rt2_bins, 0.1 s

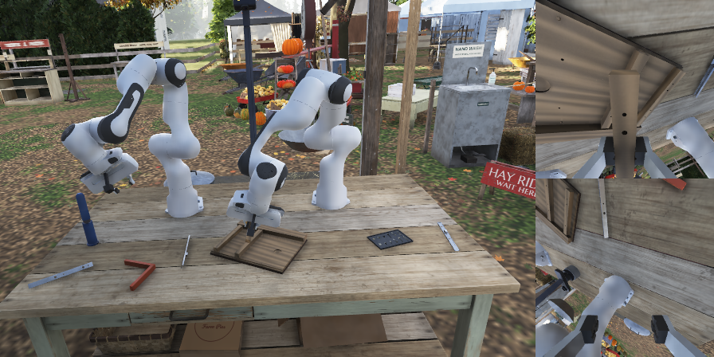R 358 -499 272, -29 40 -87, 10 -89 -44, 56. L 449 -12 123, -34 -25 -91, -5 -96 29, 18. Camera 1645 69 798, -93 -1 -38, 1 100 -5

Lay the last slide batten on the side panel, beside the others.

0 125 110 128 119 117 138 77 131 133 123 136 112 111 255
